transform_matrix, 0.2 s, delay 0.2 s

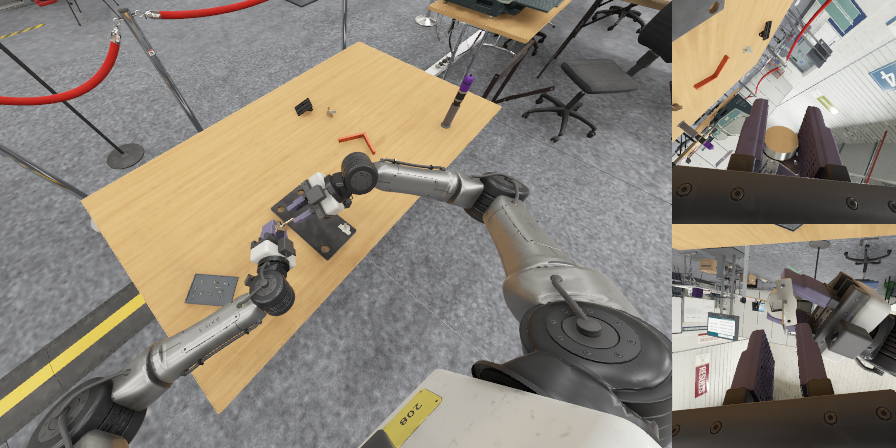R 487 -124 1044, 24 83 -50, -96 12 -26, 22. L 507 -57 995, 87 -42 -27, 43 37 82, 28. Base. Head -36 62. Camera 212 -38 1512, 37 -27 -89, -59 -81 0
right matrix: 0.157 -0.957 0.242 0.487 -0.541 0.121 0.832 -0.124 -0.826 -0.262 -0.499 1.044; gripper: 0.022
left matrix: 0.244 0.434 0.867 0.507 0.830 0.370 -0.418 -0.057 -0.502 0.822 -0.270 0.995; gripper: 0.028
base: 0.000 0.000 0.000
head: -0.628 1.090

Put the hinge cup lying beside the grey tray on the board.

right matrix: 0.131 -0.959 0.251 0.489 -0.534 0.144 0.833 -0.107 -0.835 -0.243 -0.494 1.036
left gripper: 0.000
